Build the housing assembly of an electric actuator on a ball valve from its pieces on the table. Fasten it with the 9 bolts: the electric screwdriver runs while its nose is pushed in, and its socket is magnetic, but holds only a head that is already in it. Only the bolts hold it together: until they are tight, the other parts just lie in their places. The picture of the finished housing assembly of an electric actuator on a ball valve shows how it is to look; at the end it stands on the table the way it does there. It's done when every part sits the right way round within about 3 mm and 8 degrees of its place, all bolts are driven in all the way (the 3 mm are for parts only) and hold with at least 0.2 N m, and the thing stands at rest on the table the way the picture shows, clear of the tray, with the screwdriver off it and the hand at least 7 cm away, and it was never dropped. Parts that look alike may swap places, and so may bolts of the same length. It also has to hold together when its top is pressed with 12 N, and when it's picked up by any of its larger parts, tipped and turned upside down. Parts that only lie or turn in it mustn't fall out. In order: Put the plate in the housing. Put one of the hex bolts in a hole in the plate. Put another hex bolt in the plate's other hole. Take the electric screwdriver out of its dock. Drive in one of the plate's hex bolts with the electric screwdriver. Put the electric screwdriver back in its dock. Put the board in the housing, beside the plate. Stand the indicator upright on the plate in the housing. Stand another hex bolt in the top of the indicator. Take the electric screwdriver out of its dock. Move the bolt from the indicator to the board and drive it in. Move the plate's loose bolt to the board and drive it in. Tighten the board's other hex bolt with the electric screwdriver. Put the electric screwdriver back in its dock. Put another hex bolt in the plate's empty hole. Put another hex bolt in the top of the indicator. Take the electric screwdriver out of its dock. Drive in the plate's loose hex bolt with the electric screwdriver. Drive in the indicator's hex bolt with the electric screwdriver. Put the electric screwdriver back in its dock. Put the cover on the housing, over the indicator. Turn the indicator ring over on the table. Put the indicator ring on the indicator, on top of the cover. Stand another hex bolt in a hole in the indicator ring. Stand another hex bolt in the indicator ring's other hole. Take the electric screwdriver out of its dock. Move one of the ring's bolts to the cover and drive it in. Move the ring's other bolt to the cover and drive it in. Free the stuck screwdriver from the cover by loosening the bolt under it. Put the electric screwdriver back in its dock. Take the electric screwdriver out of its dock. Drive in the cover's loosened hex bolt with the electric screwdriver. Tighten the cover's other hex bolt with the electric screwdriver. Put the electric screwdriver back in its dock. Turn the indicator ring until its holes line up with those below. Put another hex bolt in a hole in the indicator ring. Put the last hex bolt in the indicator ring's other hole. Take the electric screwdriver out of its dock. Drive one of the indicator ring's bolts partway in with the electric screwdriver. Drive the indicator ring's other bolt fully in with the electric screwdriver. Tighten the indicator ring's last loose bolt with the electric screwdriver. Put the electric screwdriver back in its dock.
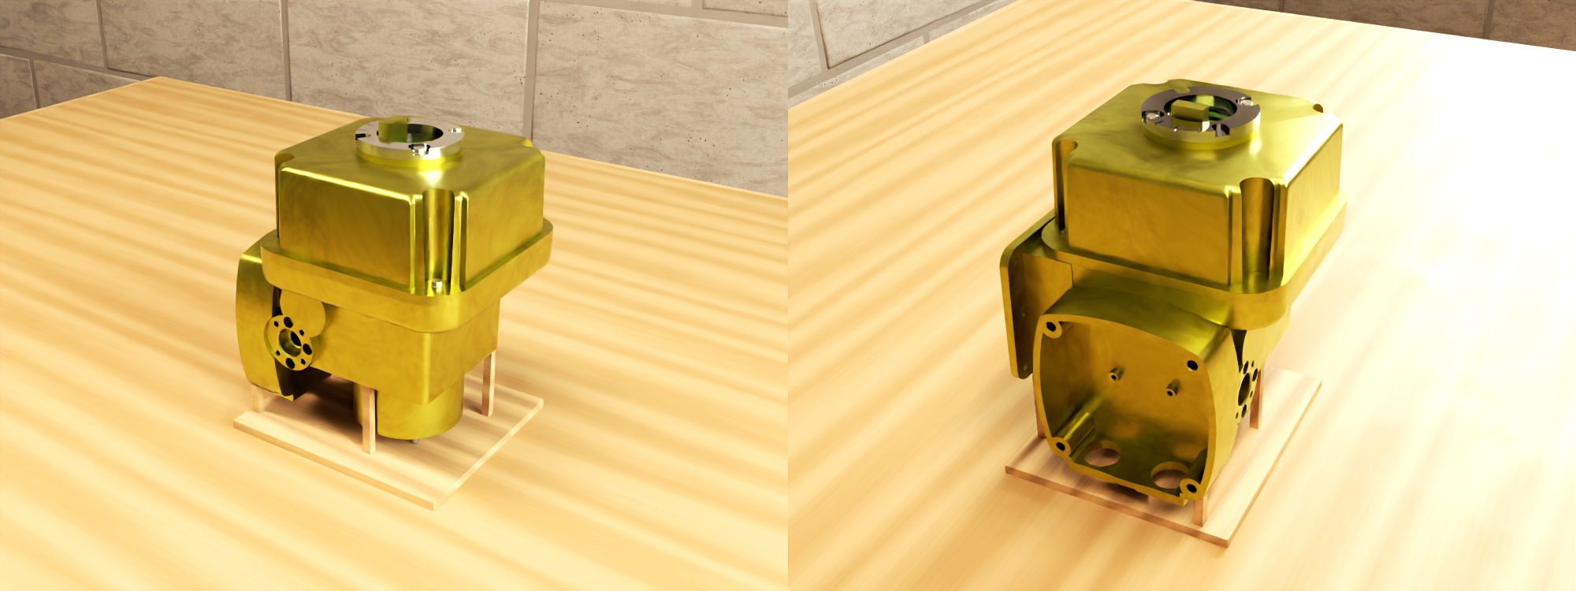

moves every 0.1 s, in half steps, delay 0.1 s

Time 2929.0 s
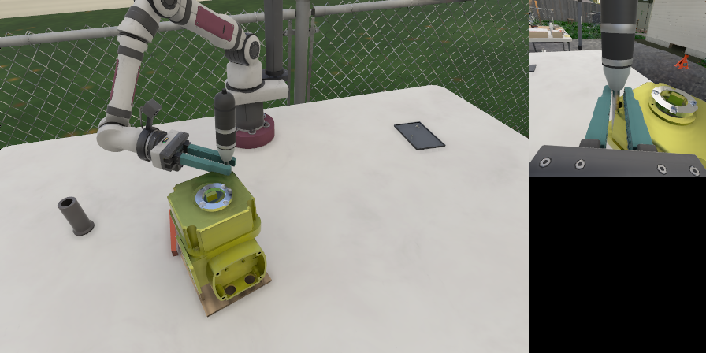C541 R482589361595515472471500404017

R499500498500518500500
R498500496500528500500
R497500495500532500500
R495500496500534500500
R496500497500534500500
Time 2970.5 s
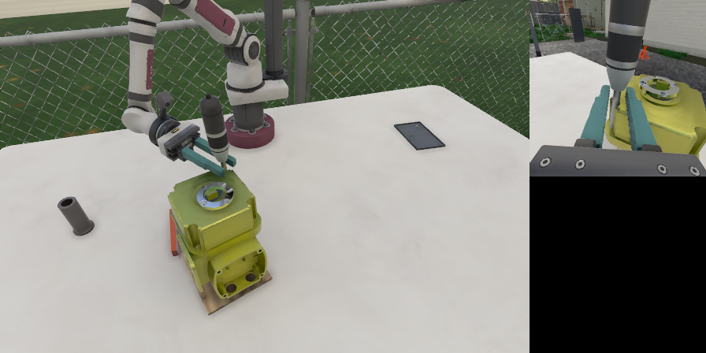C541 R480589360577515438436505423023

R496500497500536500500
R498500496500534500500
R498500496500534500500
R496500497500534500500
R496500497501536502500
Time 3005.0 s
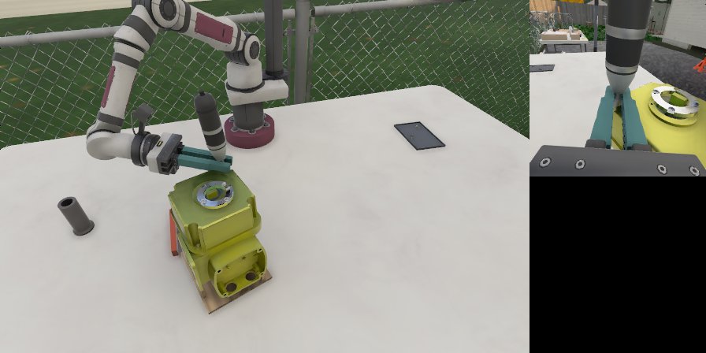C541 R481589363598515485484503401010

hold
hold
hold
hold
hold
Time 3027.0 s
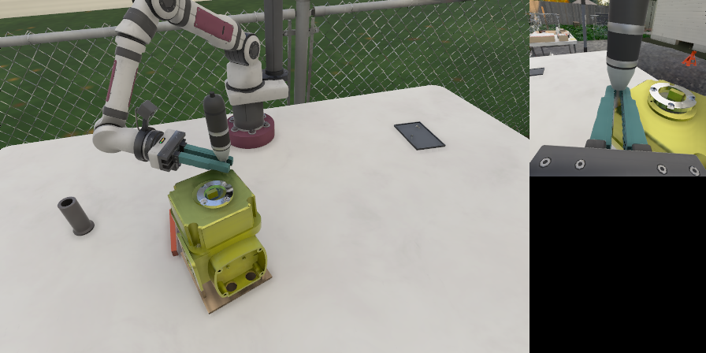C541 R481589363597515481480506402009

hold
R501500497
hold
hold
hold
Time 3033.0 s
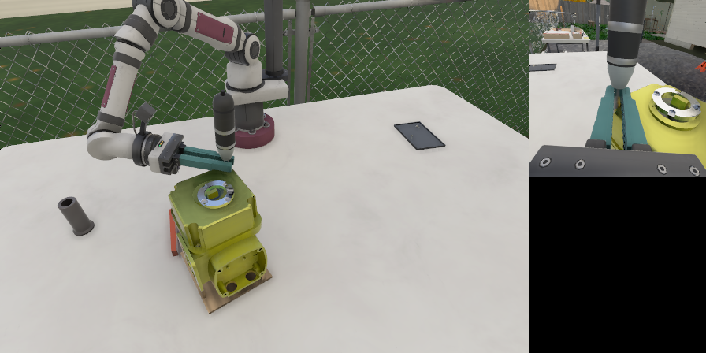C541 R482589363598516486485503401009

hold
hold
hold
hold
hold
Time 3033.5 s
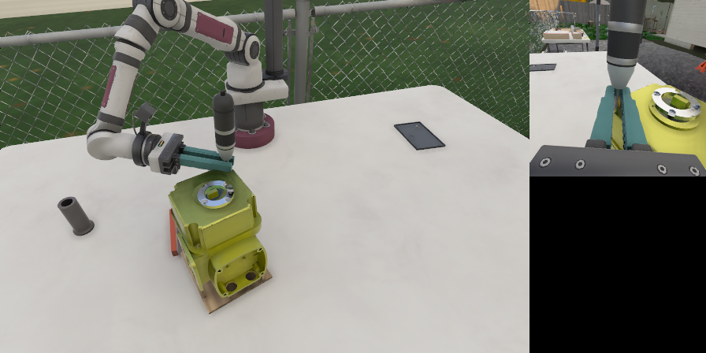C541 R482589363598515486485503401009

hold
hold
hold
hold
hold
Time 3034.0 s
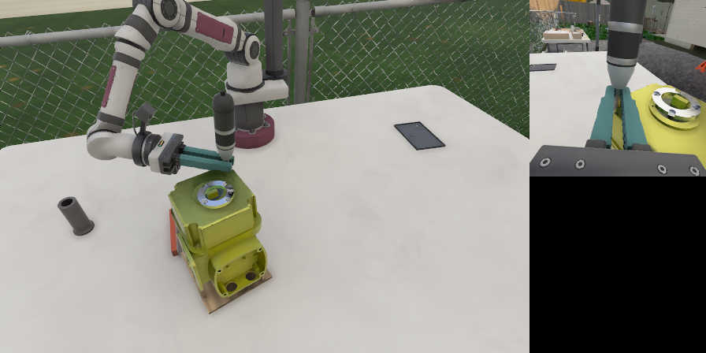C541 R482589363598516486485503401009

hold
hold
hold
hold
hold
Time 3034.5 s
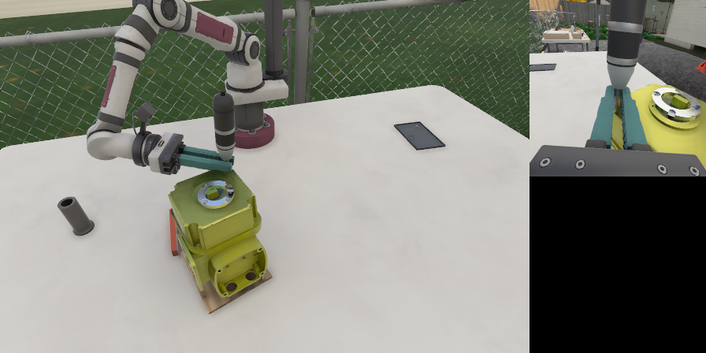C541 R482589363598515486485503401009

hold
hold
hold
hold
hold
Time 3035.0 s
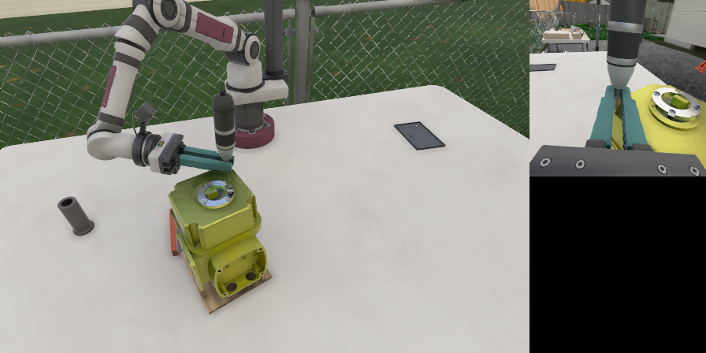C541 R482589363598515486485503401009

hold
hold
hold
hold
hold
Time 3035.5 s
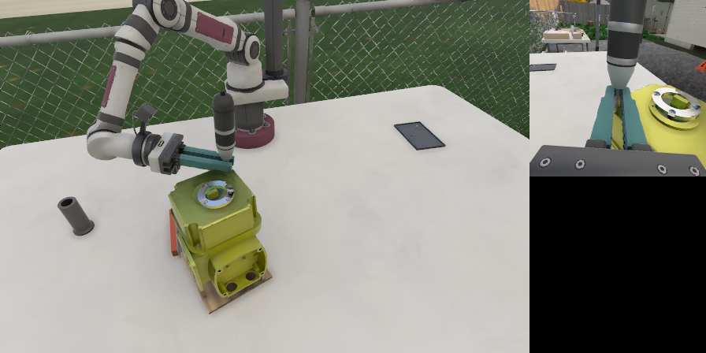C541 R482589363598516486485503401009

hold
hold
hold
hold
hold
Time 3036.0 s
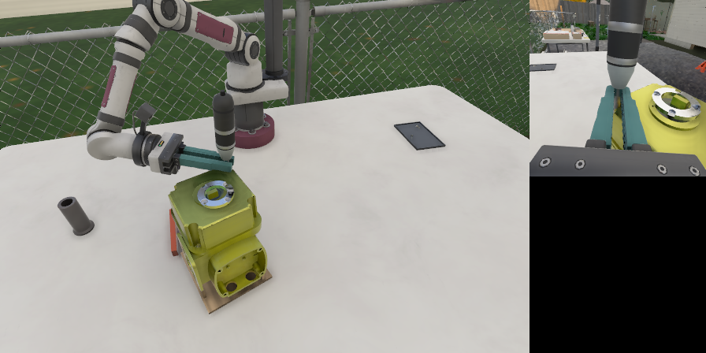C541 R482589363598516486485503401009

hold
hold
hold
hold
hold
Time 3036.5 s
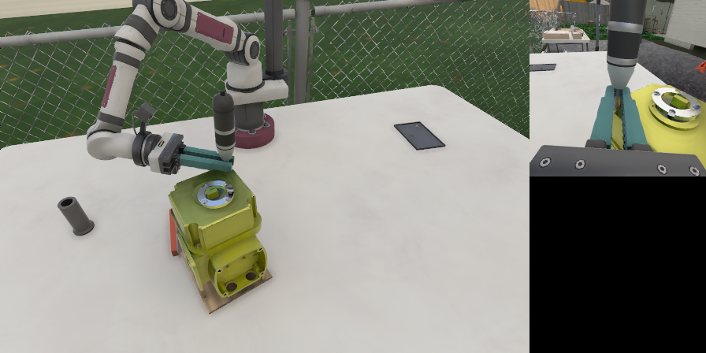C541 R482589363598516486485503401009

hold
hold
hold
hold
hold
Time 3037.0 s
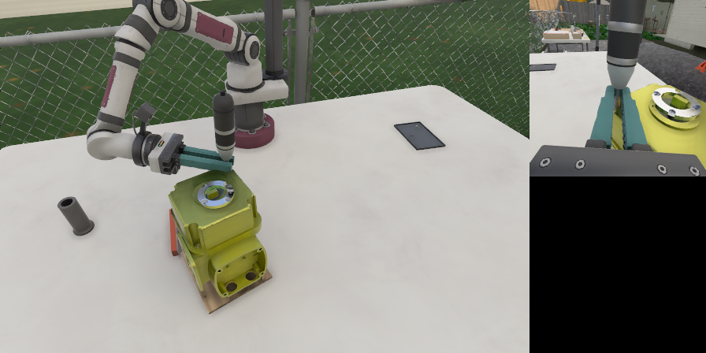C541 R482589363598516486485503401009

hold
hold
hold
R502500499497498499515
R502500499497498499513
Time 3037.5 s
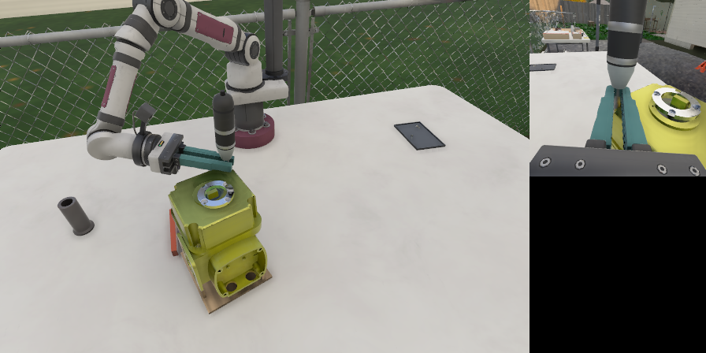C541 R482589363598515486485503401009

R504500498497502499500
R504500498500514500500
R501500497500526500500
R498500496498532501500
R497500495498534501500
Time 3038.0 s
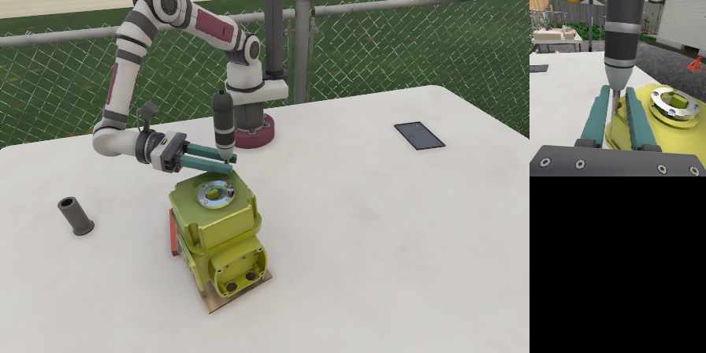C541 R482589362595515474473501404022

R498500496498534501500
R498498496498534501500
R497498495498534501500
R497500495498534501500
R496500497498534501500
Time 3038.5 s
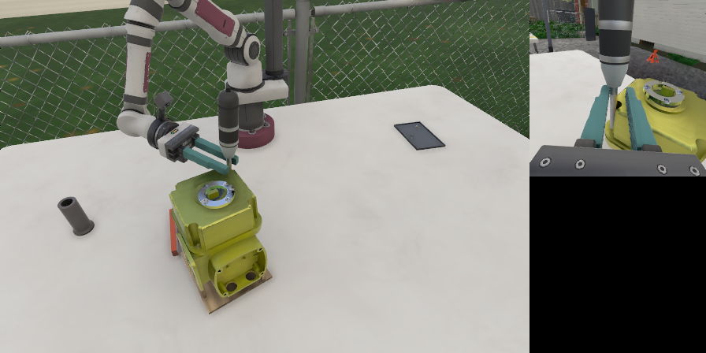C541 R481589361582515445444500417022

R496500497501534502500
R498500496501534502500
R498500496498534501500
R496500497498534501500
R496500497498534501500
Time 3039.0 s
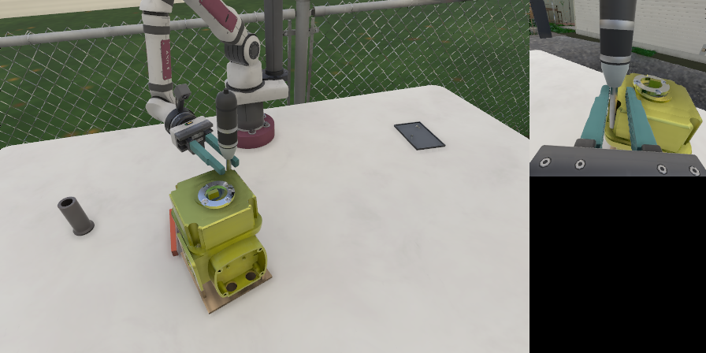C541 R480589360561515422421498439022

R496500497499534503500
R496500497501532502500
R497500499500520500500
hold
hold
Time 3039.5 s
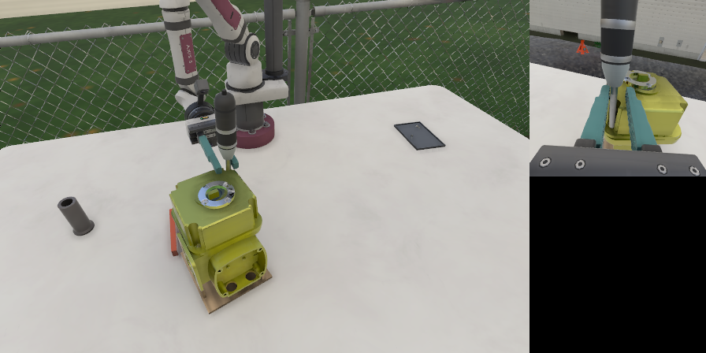C541 R479589360539515409408497460022

R500500500500500500477
hold
hold
hold
hold
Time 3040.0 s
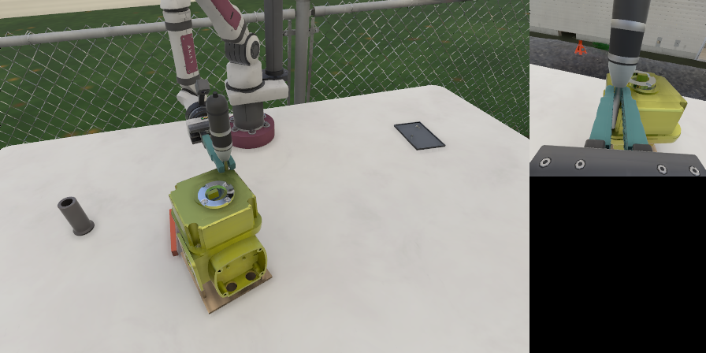C541 R479590360539515409408498460010

hold
R501498497498496501500
R501498497498486501500
R502498499500474500500
R503498501498468501500
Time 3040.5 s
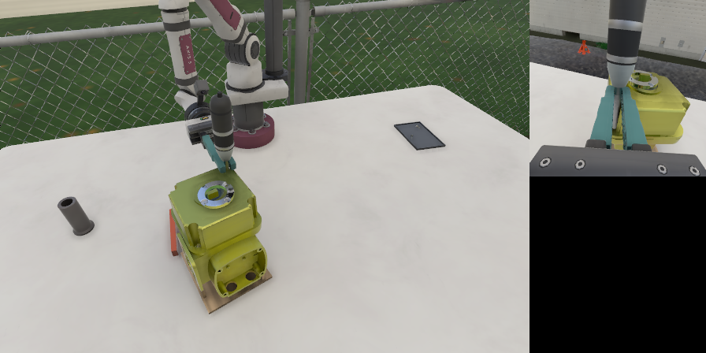C541 R480590360546515413412498453009

R503498501498468501500
R503498501498468501500
R503498501498468501500
R501498502497468499500
R502498504497468499500
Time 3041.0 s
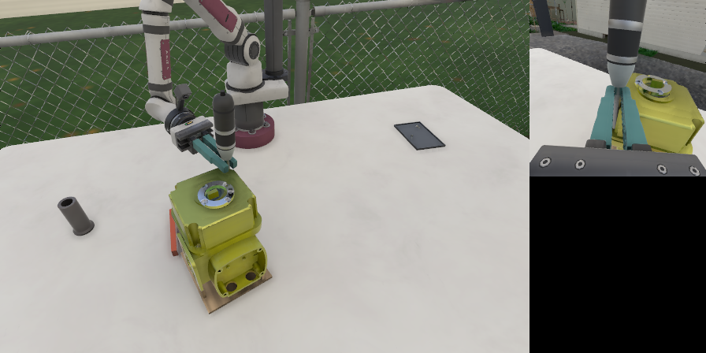C541 R481589361571516431430498428009

R502498504498468501500
R502498504500468500500
R502498504499468498500
R502500504499468498500
R502500504500466500500
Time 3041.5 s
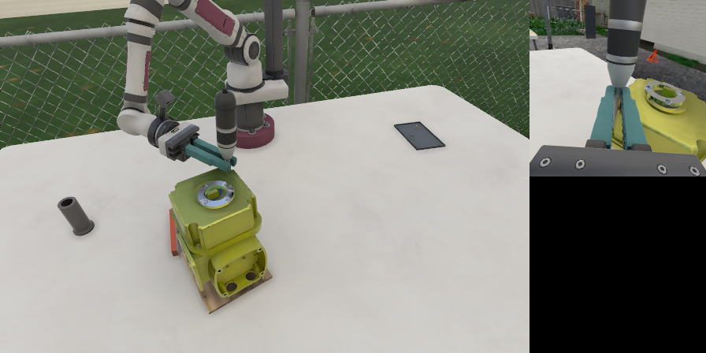C541 R482589362588515455455497411009

R502500504500466500500
R500500504500468500500
R500500504499470498500
R501498502499482498500
hold
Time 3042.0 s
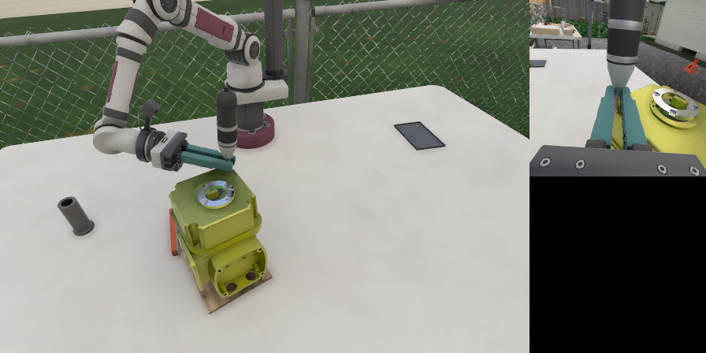C541 R482589363597515483484497401009

R500500500500500500500
hold
hold
hold
hold
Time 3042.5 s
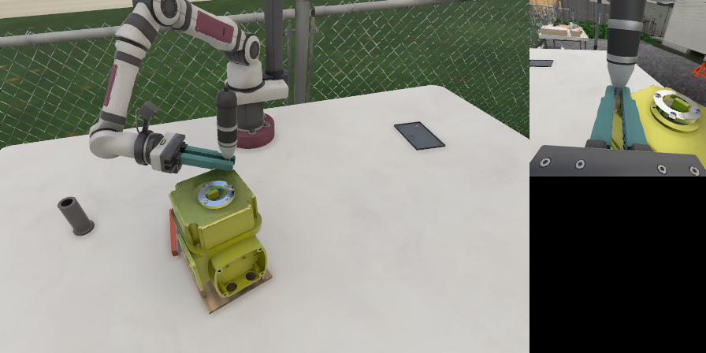C541 R482589363598515484484497401009

hold
hold
hold
hold
hold
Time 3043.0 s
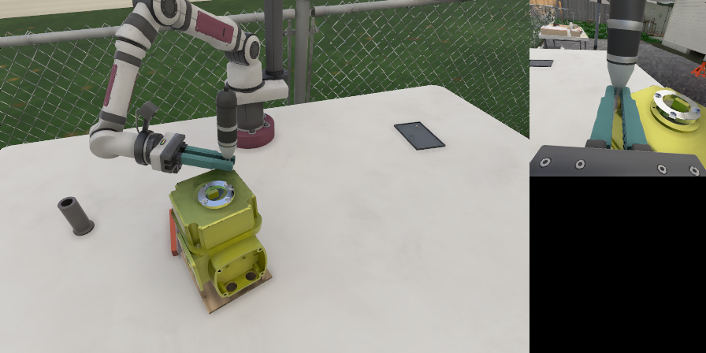C541 R482589363598515484484497401009

hold
R500500500500500500515
R500498500500500500513
R503498501497502499500
R502500499496512500500
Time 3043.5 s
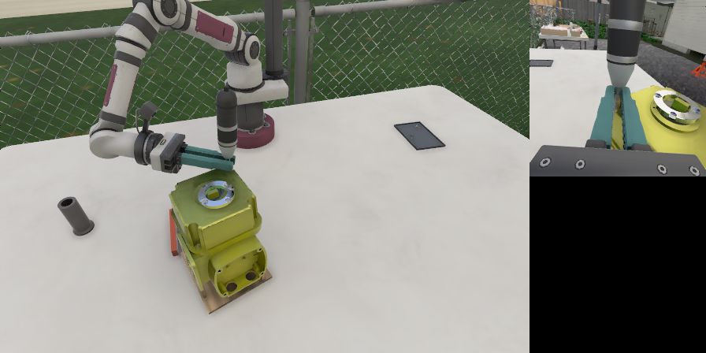C541 R482589363598515484484497401018

R499500498497526499500
R498498496500534500500
R497498495500538500500
R496500493500538500500
R496500493500538500500
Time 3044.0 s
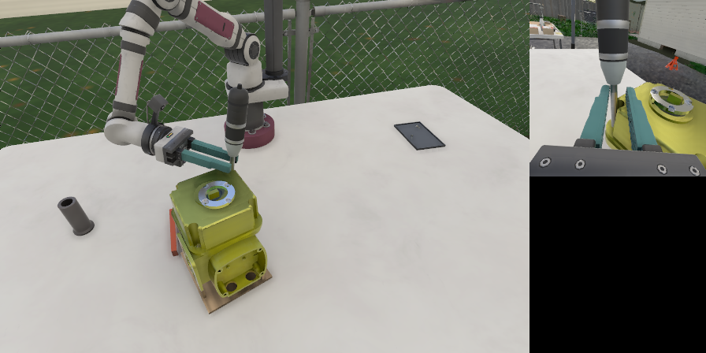C541 R482589363590515459459495409023

R497500495500538500500
R498500496500538500500
R496500497500536500500
R496500497501536502500
R496500497502538499500
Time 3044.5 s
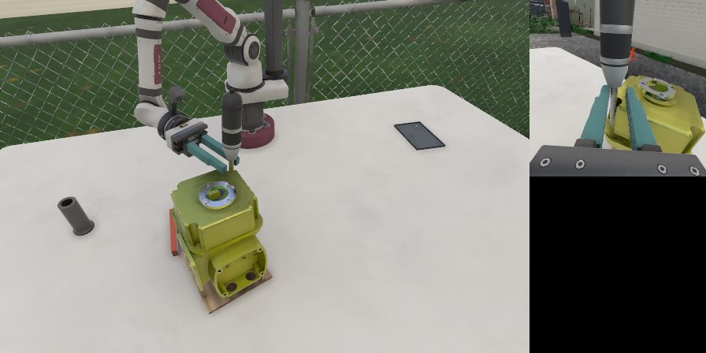C541 R481589362571514431431495428022

R496500497502538499500
R496500497500536500500
R496500497500536500500
R496500497500526500500
R497500499500512500500
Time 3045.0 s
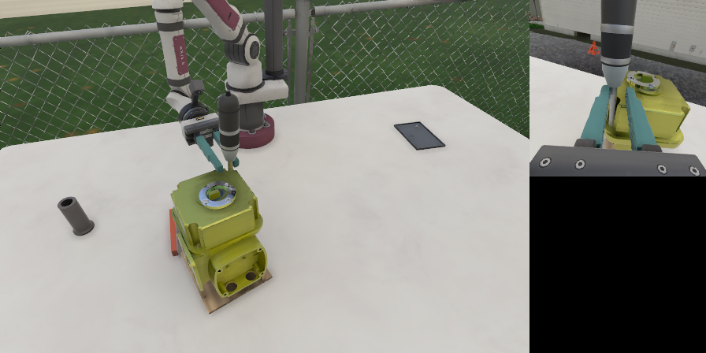C541 R480590361544515411411496455022

hold
R502500499500500500477
hold
hold
hold
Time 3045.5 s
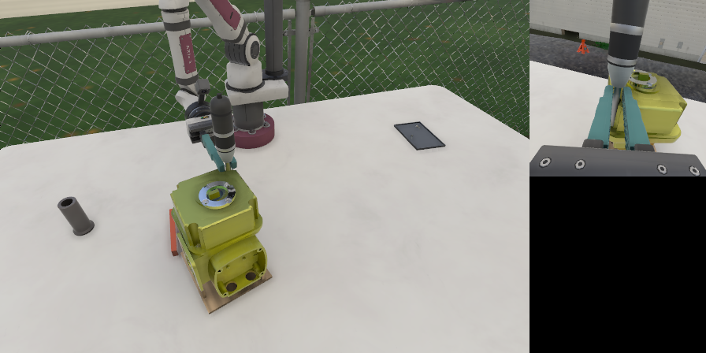C541 R480590361541515410410496458010

hold
hold
hold
R497498499498490501500
R497498499498478501500
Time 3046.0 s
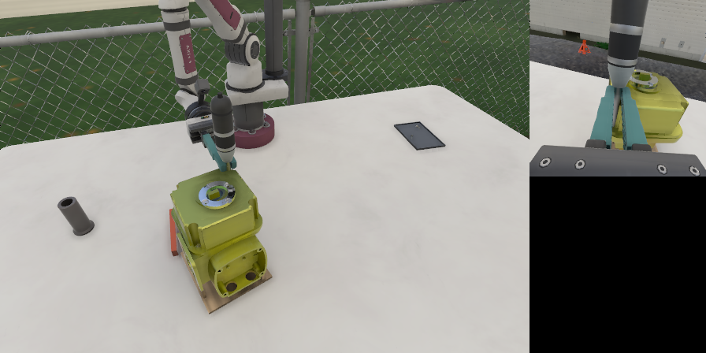C541 R480590361542515411410496457009

R500498500498470501500
R500498500499470503500
R498498501498470501500
R499498503498470501500
R499498503498468501500
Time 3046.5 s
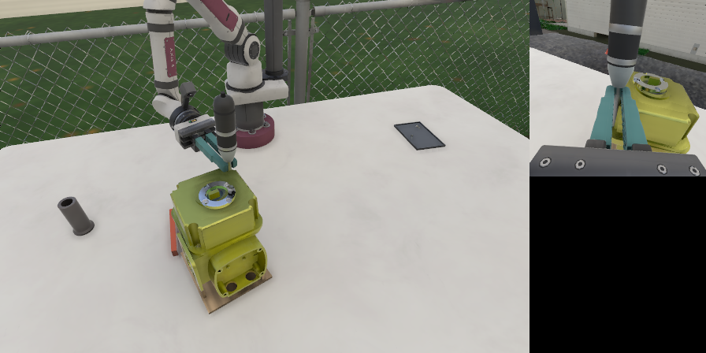C541 R481589362566515426426497433009

R499498503498468501500
R499498503497468499500
R499500503497470499500
R501500502500470500500
R501500502500468500500
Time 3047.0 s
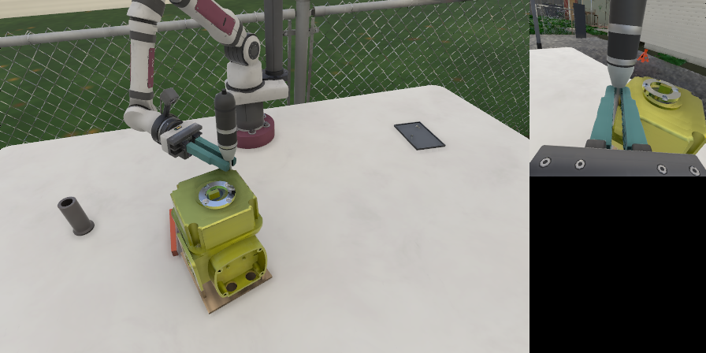C541 R481589363584515448449496414009

R499498503500468500500
R500498504500468500500
R500500504500468500500
R500500504500470500500
R499500503502480499500
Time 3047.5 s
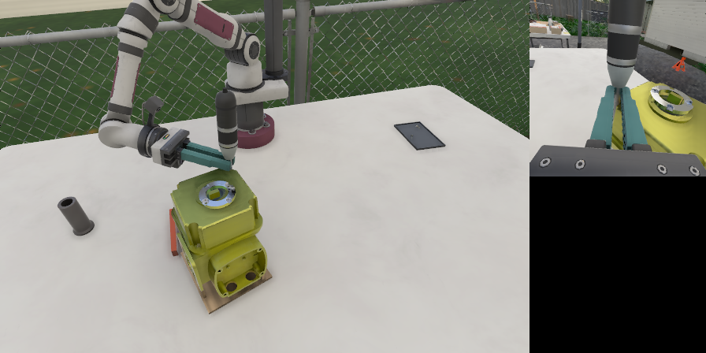C541 R481589364596516476477495403009

R500498500502492499500
hold
hold
R500500500499500498500
hold
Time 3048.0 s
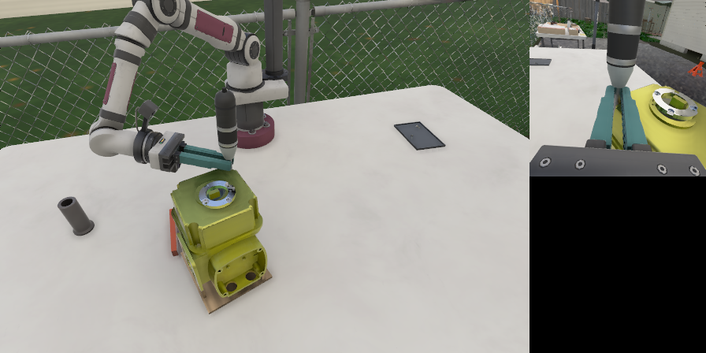C541 R481589364597516482483496402009

hold
hold
hold
hold
hold
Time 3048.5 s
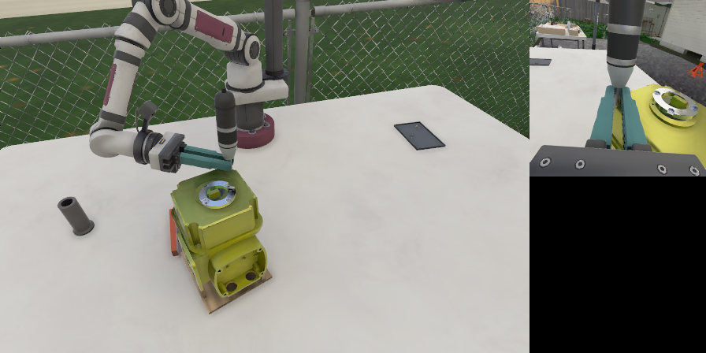C541 R481590364597515482483495402009

hold
hold
hold
R500498500
hold
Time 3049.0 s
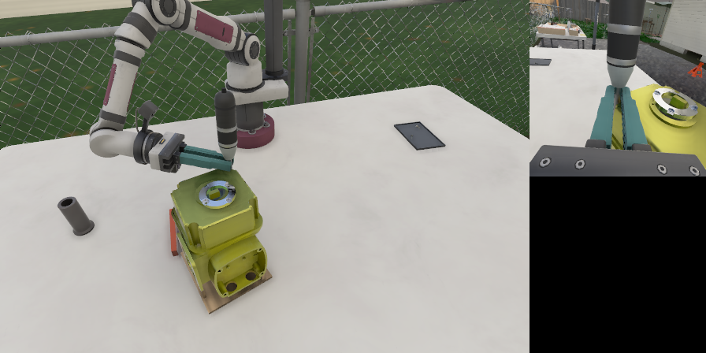C541 R481590364597515482483495402009

hold
hold
hold
hold
hold
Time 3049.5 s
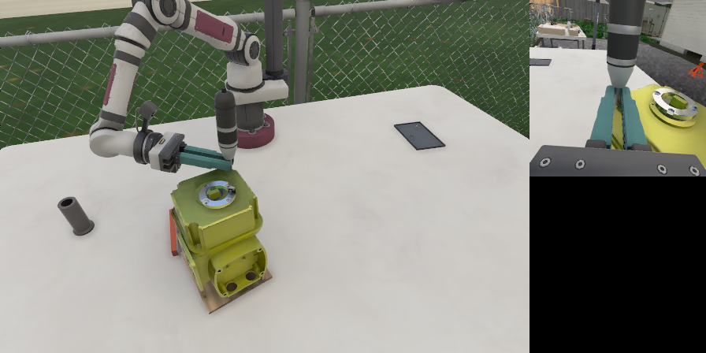C541 R481589364597515482483495402009

hold
hold
hold
hold
hold
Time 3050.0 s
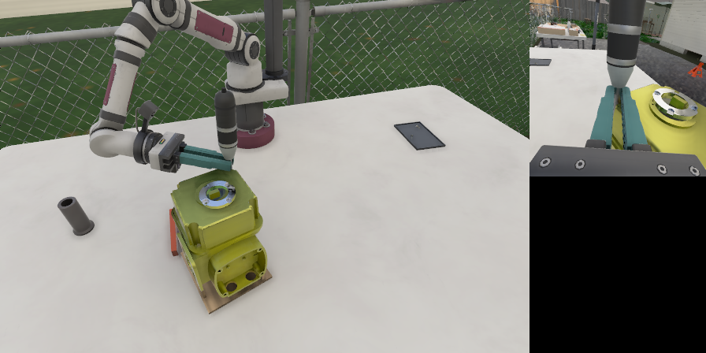C541 R481589364597515482483495402009

hold
hold
hold
hold
hold
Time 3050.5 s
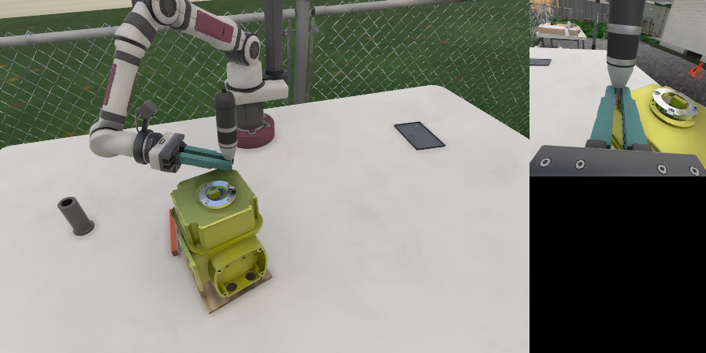C541 R481589364597515482483495402009

hold
hold
hold
hold
hold
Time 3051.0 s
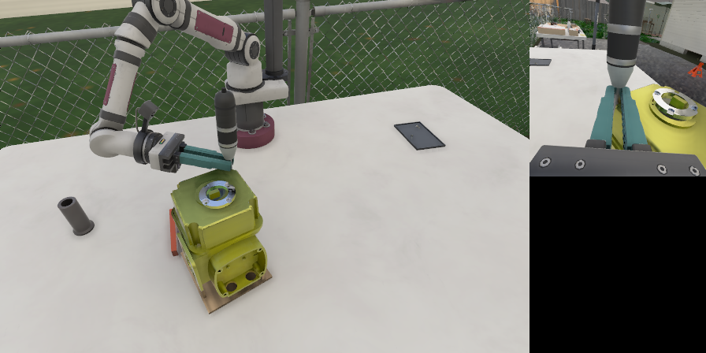C541 R481589364597515482483495402009

hold
hold
hold
hold
hold
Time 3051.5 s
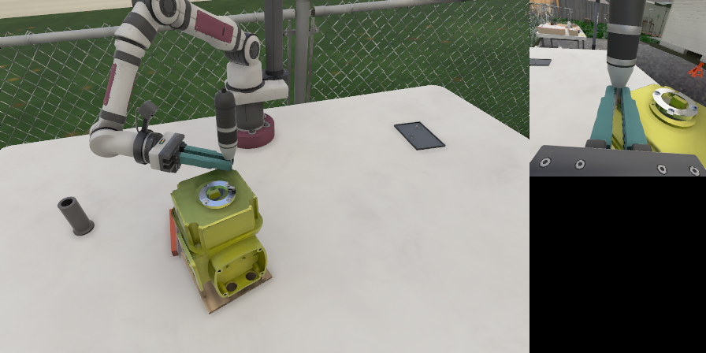C541 R481589364597515482483495402009

hold
hold
hold
hold
hold
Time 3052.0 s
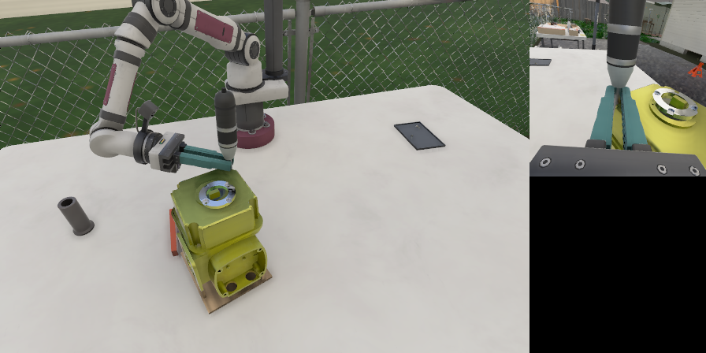C541 R481589364597515482483495402009

hold
hold
hold
hold
hold
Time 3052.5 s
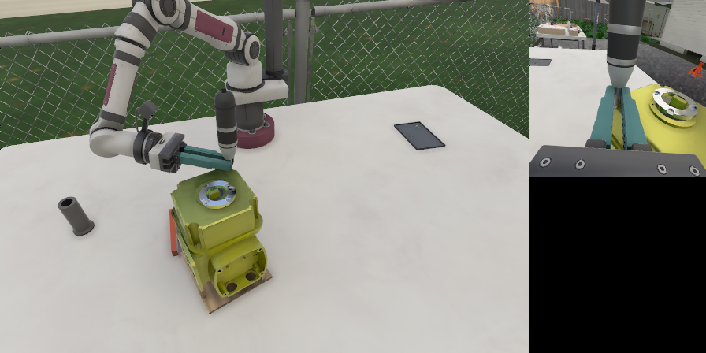C541 R481589364597515482483495402009

hold
hold
hold
hold
hold
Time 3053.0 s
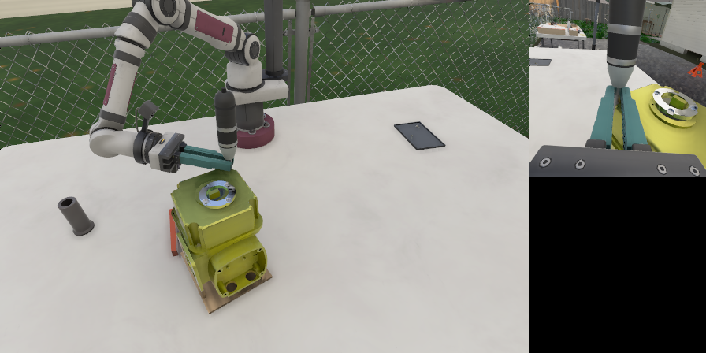C541 R481589364597515482483495402009

hold
hold
hold
hold
hold
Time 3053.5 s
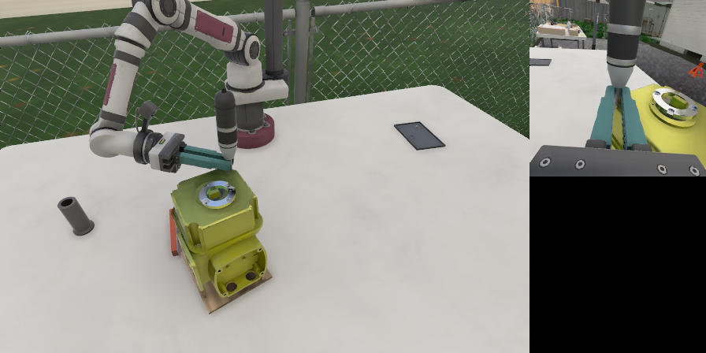C541 R481589364597515482483495402009

hold
hold
hold
hold
hold
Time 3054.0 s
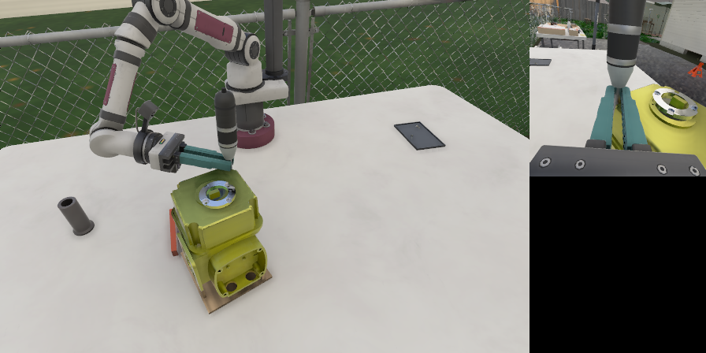C541 R481589364597515482483495402009

hold
hold
hold
hold
hold
